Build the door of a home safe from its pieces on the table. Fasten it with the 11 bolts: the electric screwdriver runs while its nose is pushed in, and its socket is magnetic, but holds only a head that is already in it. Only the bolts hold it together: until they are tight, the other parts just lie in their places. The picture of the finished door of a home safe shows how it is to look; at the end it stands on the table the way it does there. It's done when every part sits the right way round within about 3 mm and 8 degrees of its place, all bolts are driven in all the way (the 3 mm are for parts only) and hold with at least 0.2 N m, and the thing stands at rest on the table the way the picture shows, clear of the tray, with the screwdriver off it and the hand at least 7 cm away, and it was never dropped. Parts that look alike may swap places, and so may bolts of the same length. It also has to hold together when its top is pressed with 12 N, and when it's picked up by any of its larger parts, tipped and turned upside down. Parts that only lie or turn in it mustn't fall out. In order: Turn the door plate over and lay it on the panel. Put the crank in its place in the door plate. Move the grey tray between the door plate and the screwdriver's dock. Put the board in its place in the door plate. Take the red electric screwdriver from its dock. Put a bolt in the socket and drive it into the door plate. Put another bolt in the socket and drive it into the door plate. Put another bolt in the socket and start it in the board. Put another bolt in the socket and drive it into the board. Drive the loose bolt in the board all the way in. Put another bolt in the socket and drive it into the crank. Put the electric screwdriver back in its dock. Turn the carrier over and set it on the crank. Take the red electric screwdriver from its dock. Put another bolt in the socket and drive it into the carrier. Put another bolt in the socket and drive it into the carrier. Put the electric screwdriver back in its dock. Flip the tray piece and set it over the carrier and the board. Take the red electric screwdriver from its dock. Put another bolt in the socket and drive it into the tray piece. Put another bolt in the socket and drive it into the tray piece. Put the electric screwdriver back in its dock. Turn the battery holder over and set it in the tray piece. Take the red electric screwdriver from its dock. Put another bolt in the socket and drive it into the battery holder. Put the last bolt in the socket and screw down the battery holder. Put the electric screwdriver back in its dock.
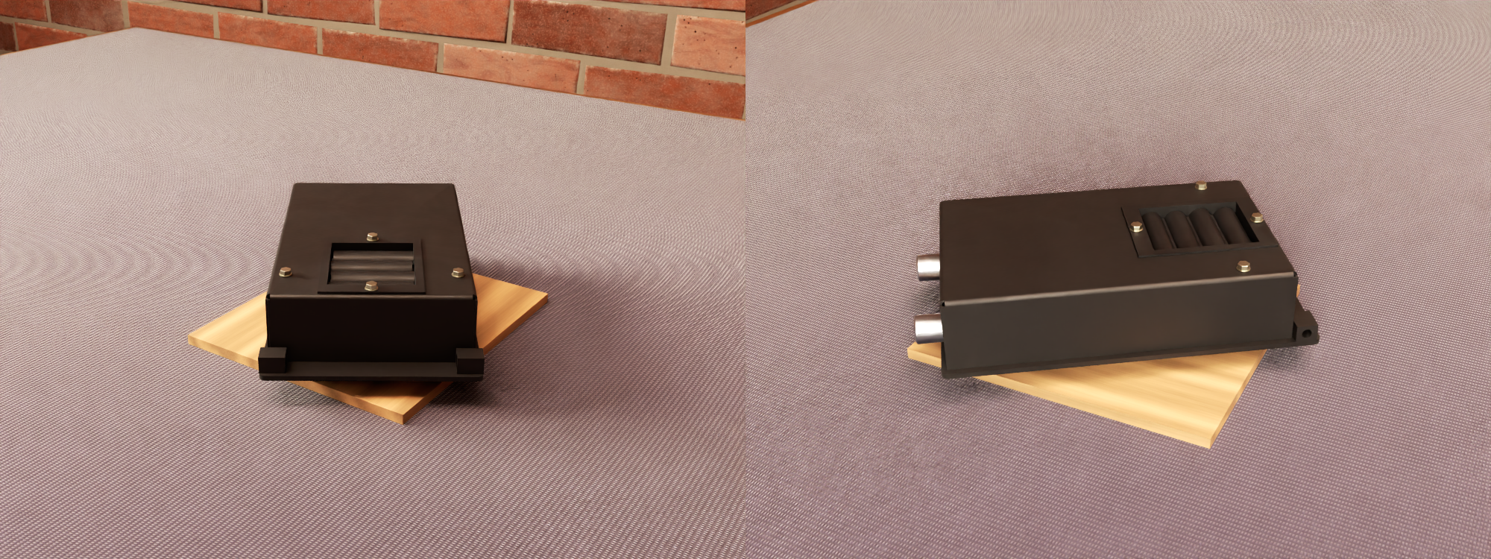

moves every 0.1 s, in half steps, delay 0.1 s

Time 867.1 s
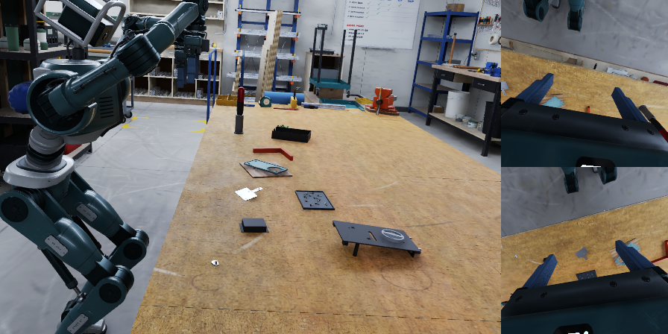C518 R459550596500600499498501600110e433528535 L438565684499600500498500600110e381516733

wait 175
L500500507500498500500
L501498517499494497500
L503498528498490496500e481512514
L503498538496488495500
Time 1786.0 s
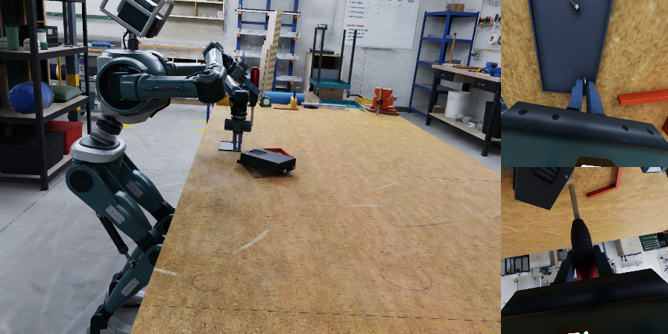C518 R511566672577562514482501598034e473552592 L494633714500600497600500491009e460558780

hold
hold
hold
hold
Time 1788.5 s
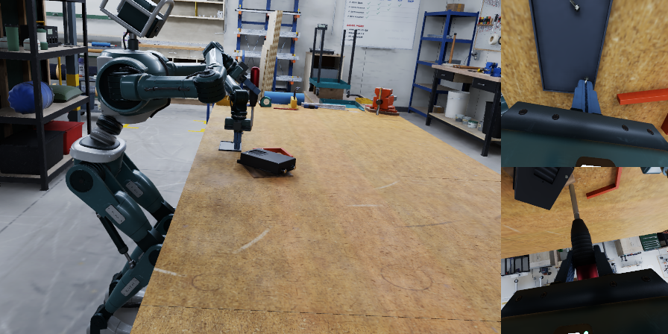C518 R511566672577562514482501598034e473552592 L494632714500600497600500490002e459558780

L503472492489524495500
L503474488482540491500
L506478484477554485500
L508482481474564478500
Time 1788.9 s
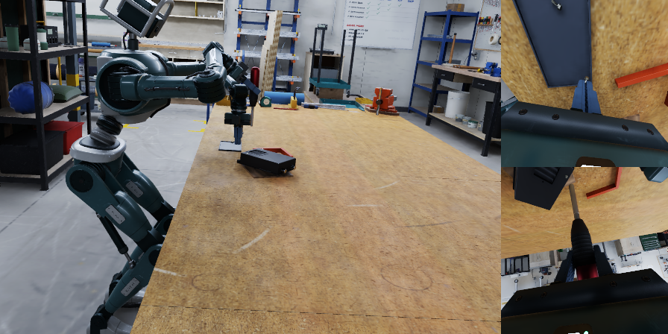C518 R511566672577562514482500598034e473552592 L495626712504599486594492467002e457557784

L509486479473572472500
L509486479472574467500
L507486478472572462500e468516529
L507486478476568457500
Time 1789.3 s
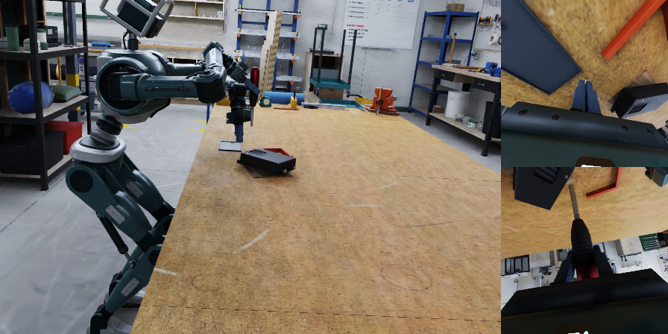C518 R511566672577562514482501598034e473553592 L496623707512590459554459427002e448561792

L508486481478564454500
L507484483479560452500
L505484482480558451500
L506484480480556443500
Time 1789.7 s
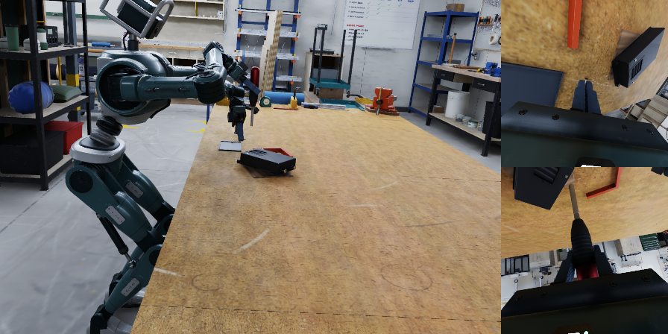C518 R511566672577562514482501598034e473553592 L498619703518576438499437422002e443566796

L508484481482554437500
R497498505 L507482483482552433500
R497498512 L508482484482548430500
R495500526 L508482484483542428500
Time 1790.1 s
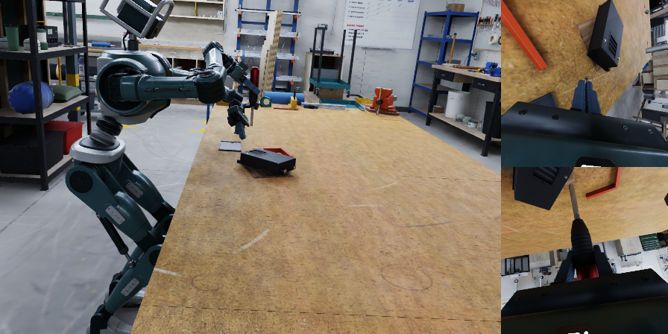C518 R511566673577562514482500598034e473553593 L499616699524556421441443442002e437574798

R493502536 L507482486486536431500
R489504546 L507484486488532432500
R490504551 L507484483488528432500
R493508543 L508484477489520440500
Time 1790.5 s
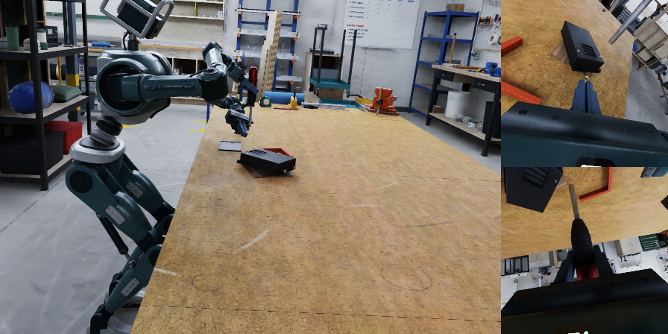C518 R509567682577562514482501598034e475551602 L501612696526534410409478465002e433585798

R494510530501500498500 L509484468492514454500
R494514516 L511488462496508471500
R497514508 L510492463497504486500
R498512503 L506494473499502494500
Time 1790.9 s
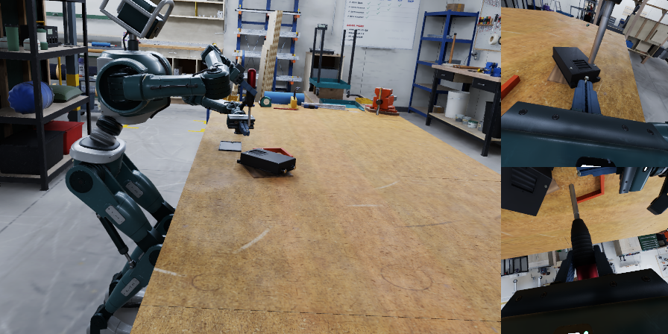C518 R508569687578561514482500598034e476552606 L503610690527524407404498472002e435591794

R499508502 L504496483
hold
hold
hold
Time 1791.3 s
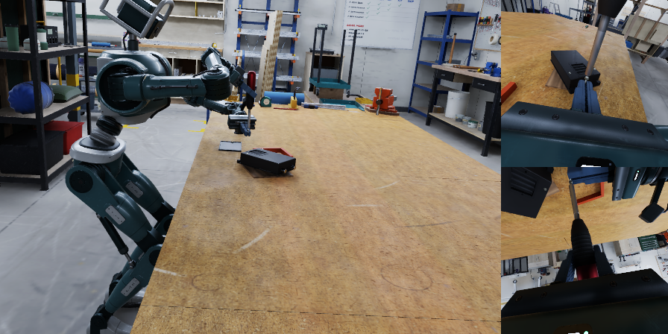C518 R508571687577562514482500598034e476553606 L504609687527524407404500472002e437592792

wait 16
R498502499
R496504499
R497506501
R500506500
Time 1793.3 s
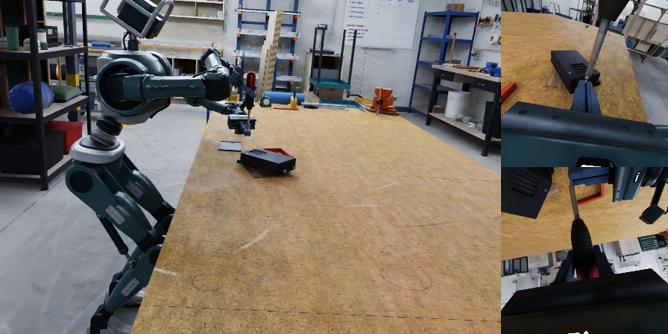C518 R508572687578562514482500598034e476553606 L504609687527524407404500472002e437592792

R500506500
R498504499
R498504499
R498506499
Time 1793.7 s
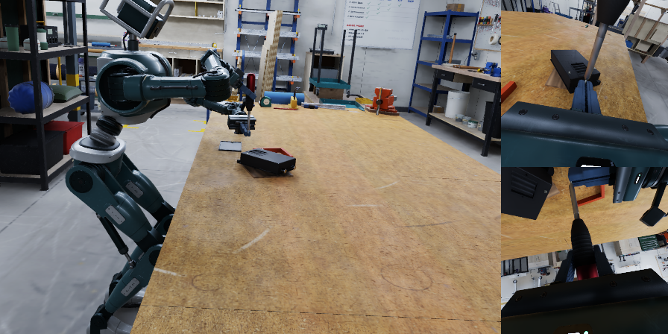C518 R508573687578561514482500598034e476554606 L504610687527524407404499472002e437592792

hold
R500504500
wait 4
R500506500
R499510502
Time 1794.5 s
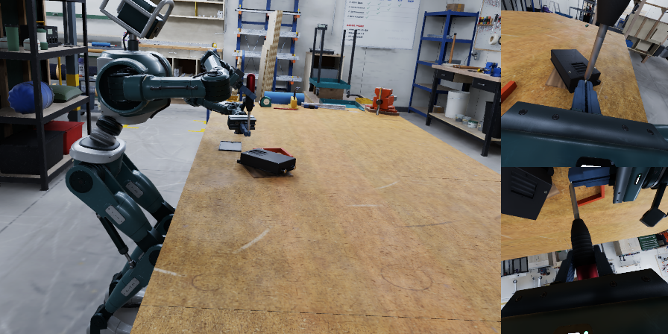C518 R508573687578561515482500598034e476554606 L504610687527525407404500472002e437592792

R499512502
R500512500
R499510497 L500494500
R499508497
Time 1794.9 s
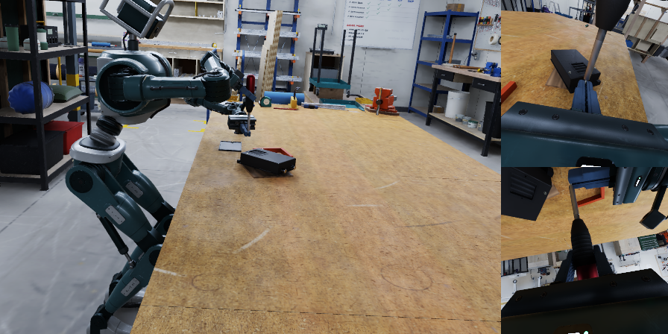C518 R508574687578561515482500598034e476555606 L504610687526525407404500473002e438592792

hold
hold
hold
R500504500
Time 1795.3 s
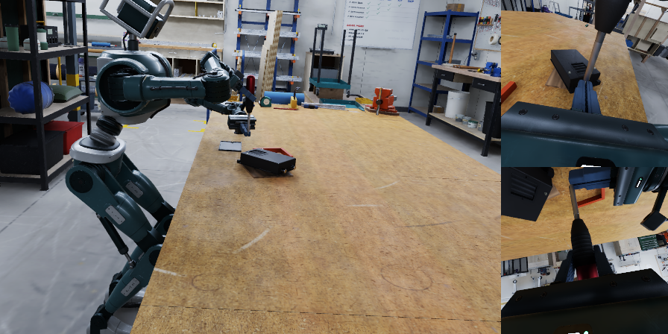C518 R508575687578561515482500598034e476555605 L504609687527524407404500472000e438592792

hold
R497502501
L500498500
hold
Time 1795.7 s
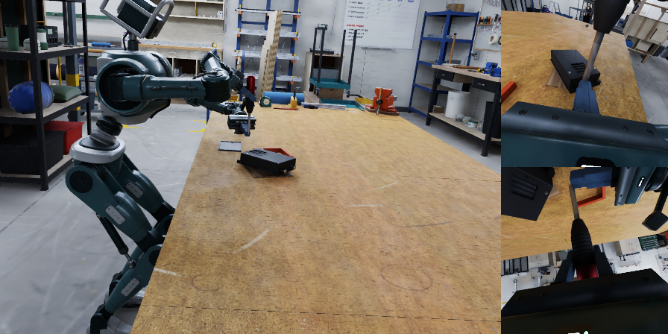C518 R508575687578561514482501598034e476555605 L504609687527524407404500472000e437592792

hold
L501498498498500499514
L501498498498500499512
R499502502
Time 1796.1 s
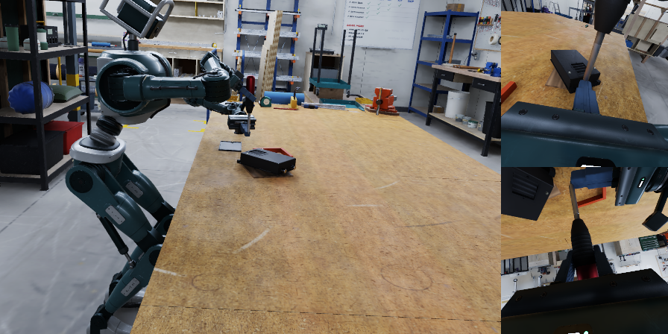C518 R508575687578561514482501598034e476555606 L504609687527524407404500473002e437592792

R501502503
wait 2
R499500502
hold
R499498502
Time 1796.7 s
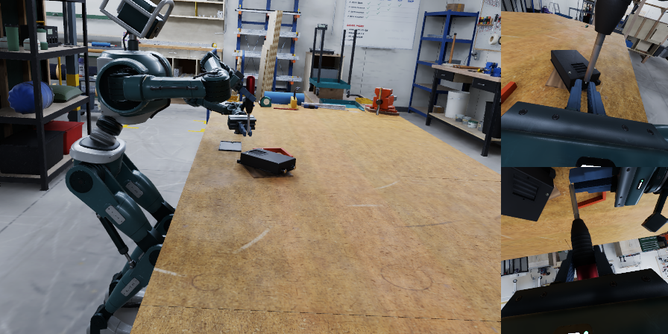C518 R508575687578561514482501598034e476555606 L504609687527524407404500473012e437592792

hold
R500490500 L499502502
R498482499 L499502504497500501500
R503478492 L497498508494498498500
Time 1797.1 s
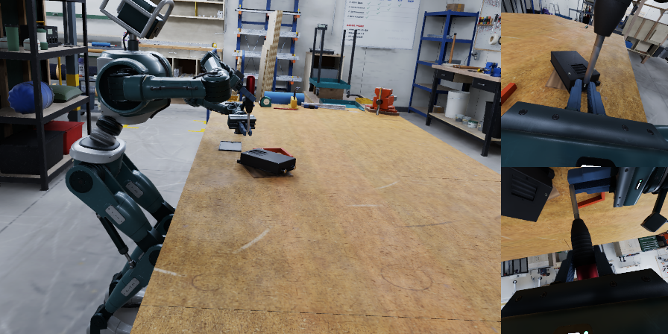C518 R508574687578562514482500598034e476554606 L504609687527523406404500473012e437593792

R511482476 L497496512488498497500
R520490458 L496492517483498493500
R531504439 L495492518480498494500
R539516423 L493492517482498495500
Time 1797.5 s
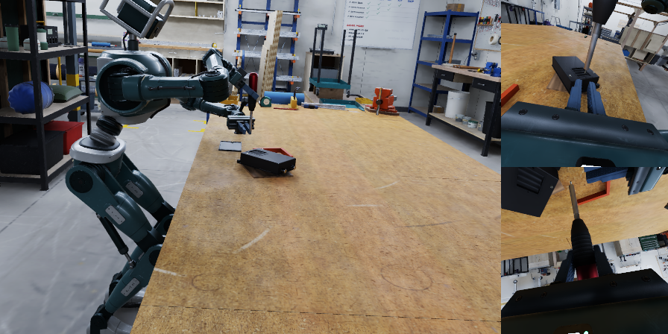C518 R512572679577562514482500598034e474554597 L503607690529511405404500471012e431599792

R546522413e472530416 L496492514488500497500e478514497
R544522412 L497494508492500497500
R537524419
R528526437
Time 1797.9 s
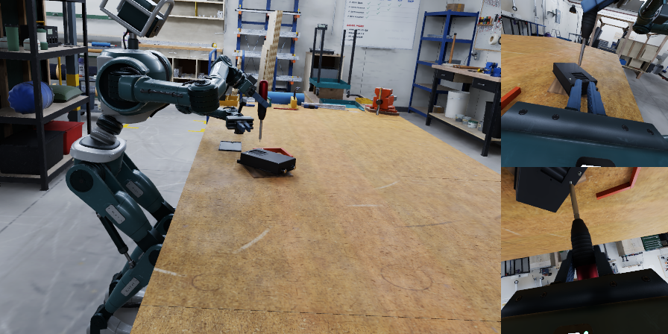C518 R520577662577562515481500598034e469559583 L502606692529504404404500471012e428601791

R519528460
R509526479
R503518492
R499508497
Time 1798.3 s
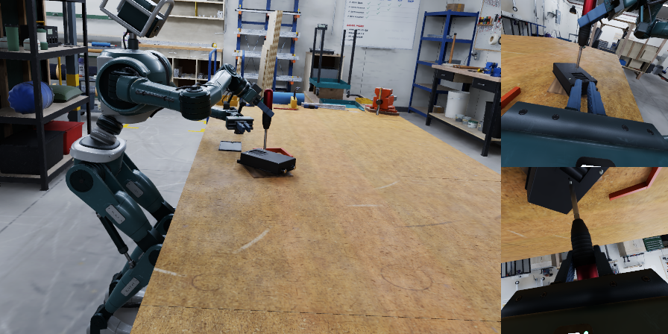C518 R524583654577562514482500598034e464563574 L502606692529504404404500471012e427602791

hold
hold
hold
hold
hold
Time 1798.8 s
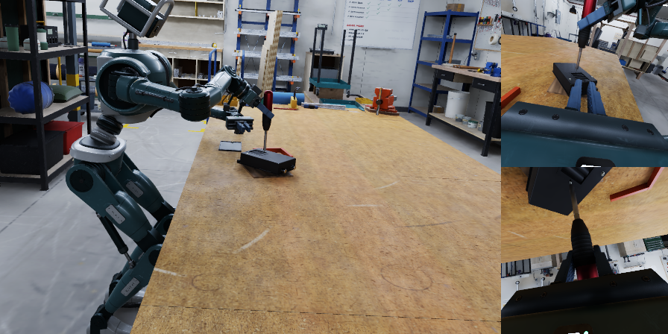C518 R524584654577562514482500598034e464564574 L502606692529504404404500471012e427602791

hold
hold
hold
hold
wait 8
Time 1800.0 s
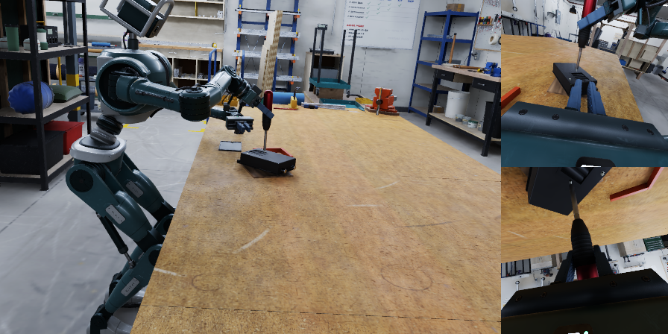C518 R524584654577562514482500598034e464563574 L502606692529504404404500471012e427602791

hold
hold
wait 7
R500500500
R501504498
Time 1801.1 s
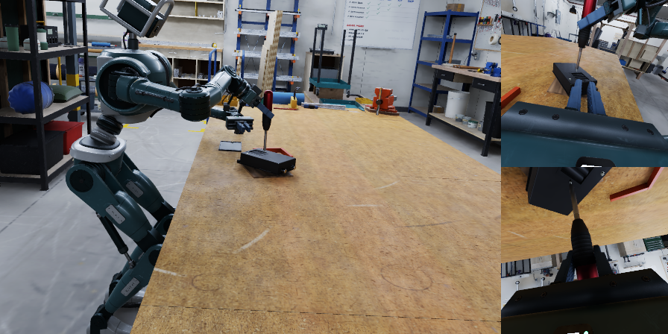C518 R524584654577562514482500598034e464563574 L502606692529504404404500471012e427602791

R501508498
R501508498
R500506500
R500506500
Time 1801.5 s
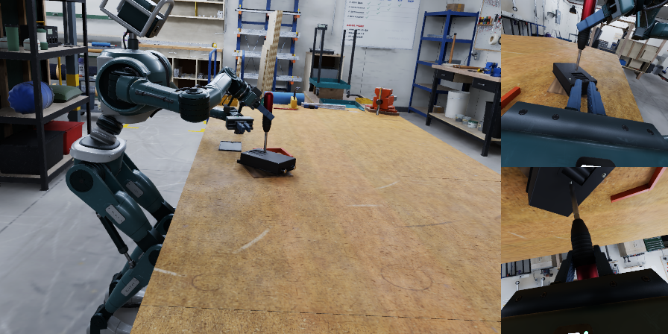C518 R525585654577562514482500598034e464564574 L502606692529504404404500471012e427602791

R500506500
R500504500
R500498500
hold
hold
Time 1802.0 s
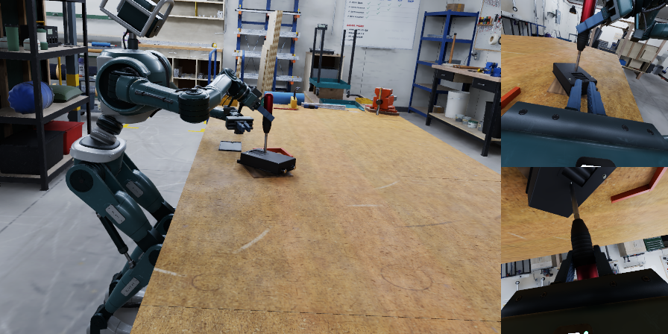C518 R525586654578562514482500598034e464565574 L502606692529504404404500471012e427602791

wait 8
R501500503
R501502503
R499504502
R496504499
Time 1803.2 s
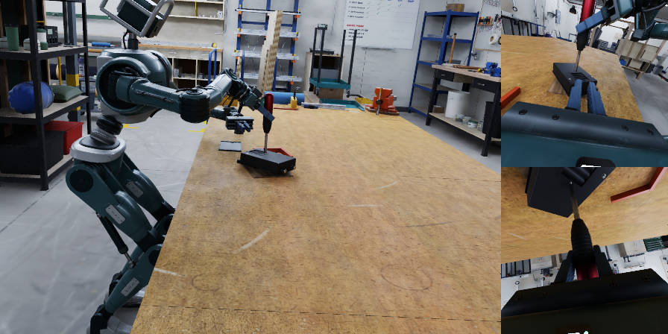C518 R525586654578562514482500598034e464565574 L502606692529504404404500471012e427602791

R497504498
R498504496499500502500
R499502497
R501500498
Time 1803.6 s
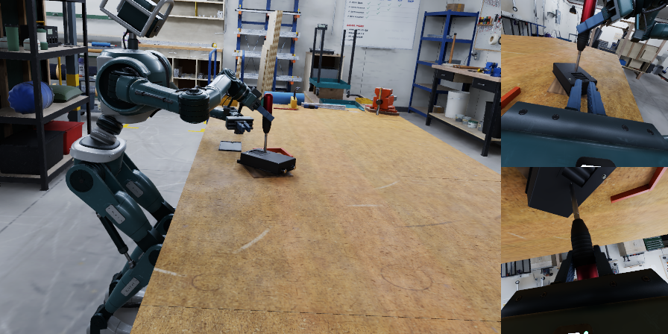C518 R524586654578561514482500598034e464565574 L502606692529504404404500471012e427602791

R502502497
R503502499
R503500499
R502500501
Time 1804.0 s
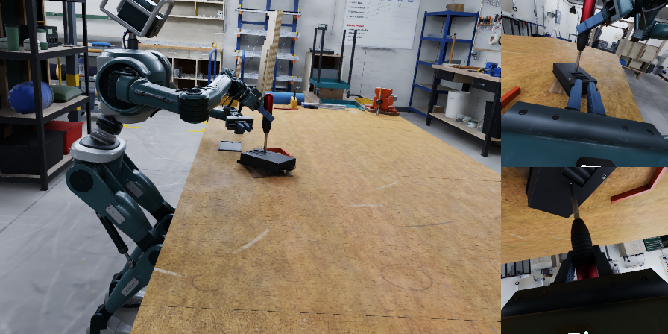C518 R525586654577562515482500598034e464565574 L502606692529504404404500471012e427602791

R502500501
hold
R500500500
R498500499
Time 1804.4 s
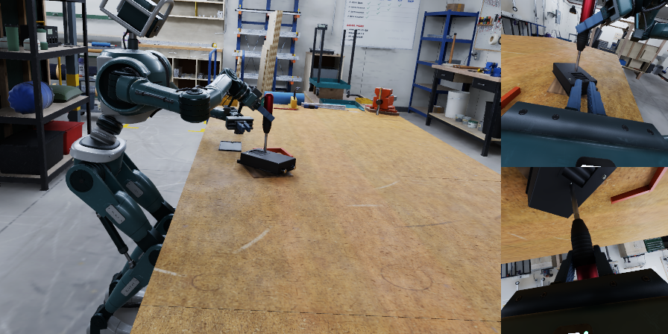C518 R525586654577562514482501598034e464565574 L502606692529504404404500471012e427602791

hold
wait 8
R500504500
R500506500
R500508500
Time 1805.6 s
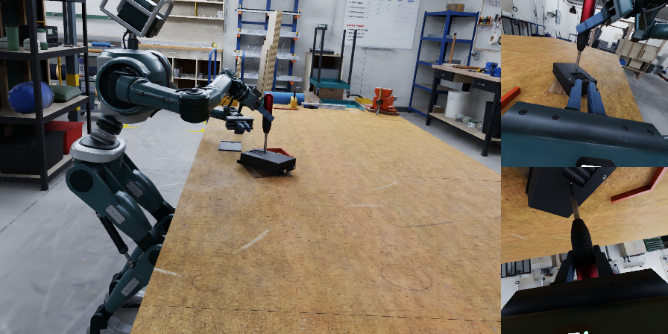C518 R524586654578561514482500598034e464565574 L502606692529504404404500471012e427602791

R500508500
R500510500
hold
R501508498
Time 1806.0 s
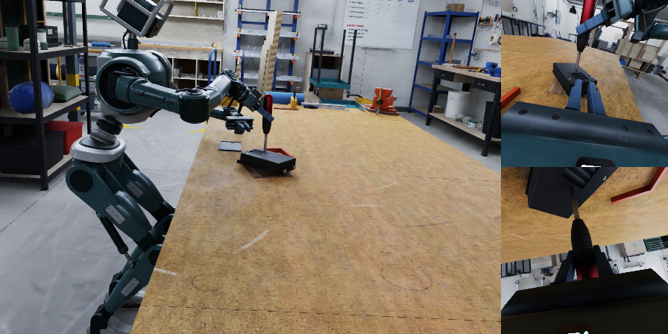C518 R524587654578561514482501598034e464565574 L502606692529504404404500471012e427602791

R501510498
hold
hold
R500510500
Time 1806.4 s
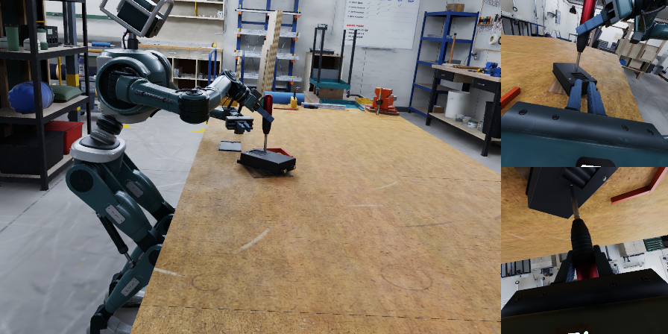C518 R524587654578561514482500598034e464565574 L502606692529504404404500471012e427602791

hold
hold
R501510498
hold
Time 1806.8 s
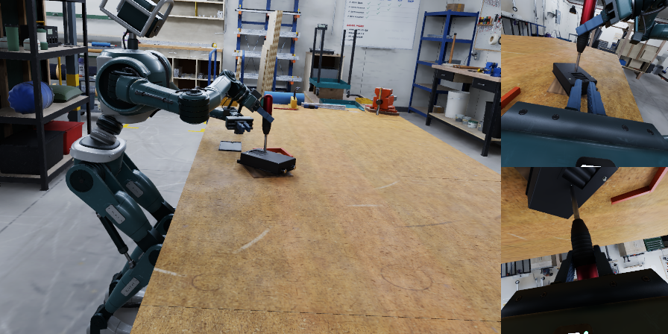C518 R524587654578561514482501598034e464565574 L502606692529504404404500471012e427602791

hold
R500510500
hold
hold
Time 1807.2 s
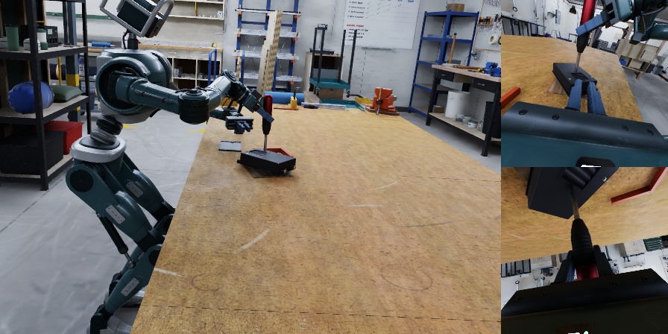C518 R524588654578561514482500598034e464566574 L502606692529504404404500471012e427602791

R501512498
hold
hold
hold
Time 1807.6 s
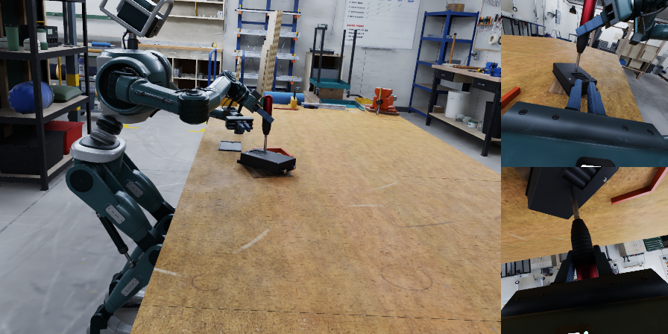C518 R524588654578561514481500598034e463566574 L502606692529504404404500471012e427602791

hold
hold
R500510500
hold
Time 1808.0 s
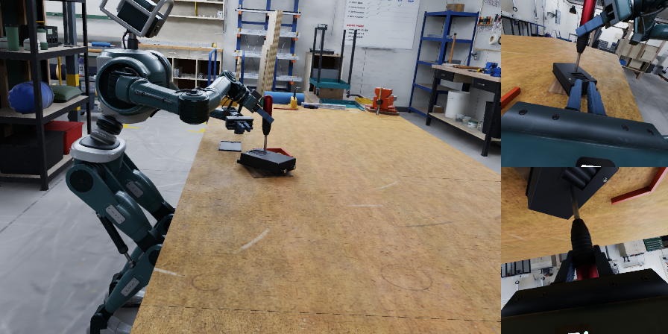C518 R524588654578561514482500598034e463566574 L502606692529504404404500471012e427602791

hold
hold
R500510500
hold
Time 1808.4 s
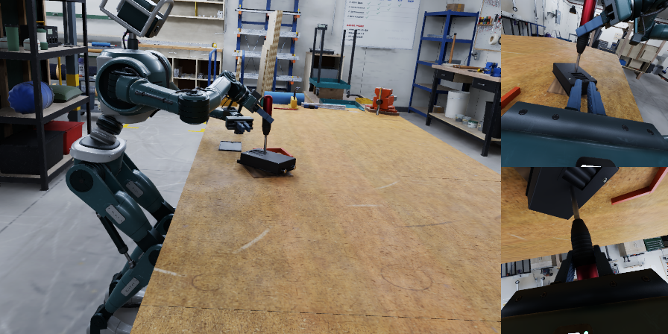C518 R524588654578561514482501598034e464566574 L502606692529504404404500471012e427602791

R500512500
hold
hold
hold
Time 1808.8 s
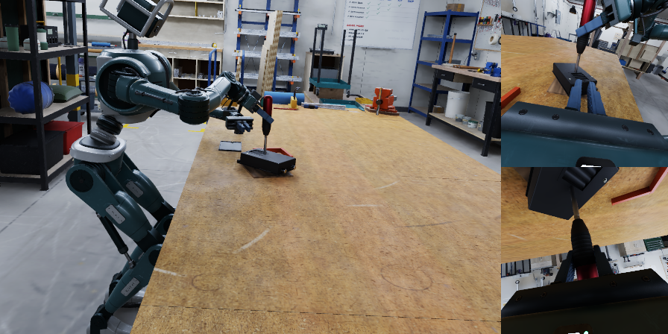C518 R524588654578561514482501598034e464566574 L502606692529504404404500471012e427602791

hold
R499510497
hold
hold
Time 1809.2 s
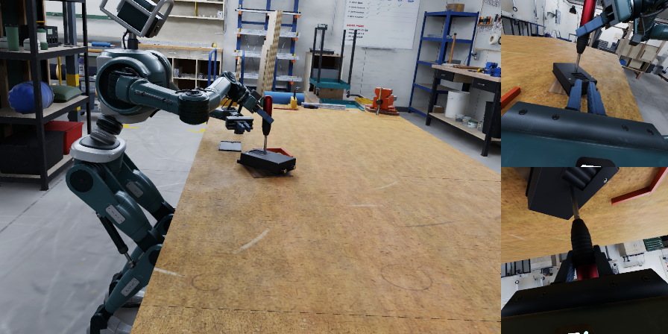C518 R524588654578561514481500598034e463566574 L502606692529504404404500471012e427602791

R500512500
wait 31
R501508498 L498502506502500501500
R501506498 L497506512507500504500
R503502499 L493512524516498513500
R502498501 L490516537528498523500
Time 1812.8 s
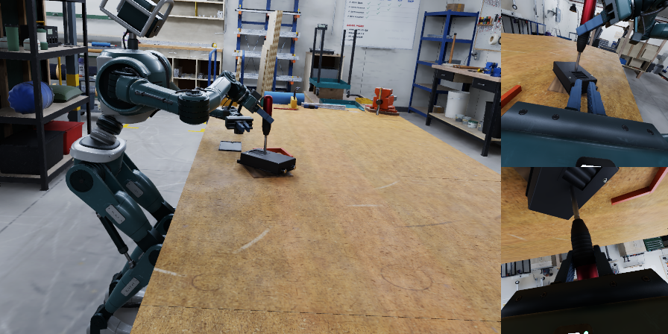C518 R524588654578561514482500598034e463566574 L501607694529508405404499471012e427597794

R502494501 L485524552544496534500
R502494501 L482532567558492543500
R500492500 L479534575561486545500
R498490499 L478534577561482545500
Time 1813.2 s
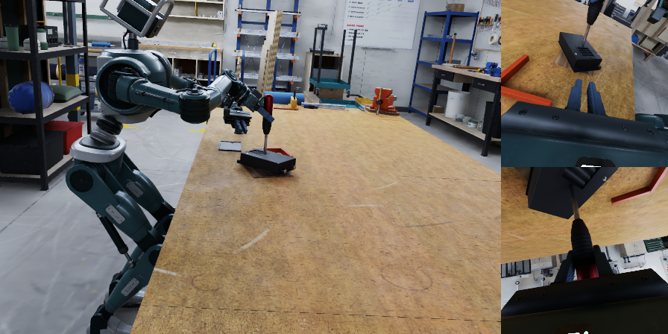C518 R525587654577562514482501598034e464565574 L498612704527541413407487465012e428580801

R498486499 L479532575563480542500
R498486499 L480532578566476542500
R500480500 L480530578567474537500
R499468504 L480528578564474533500
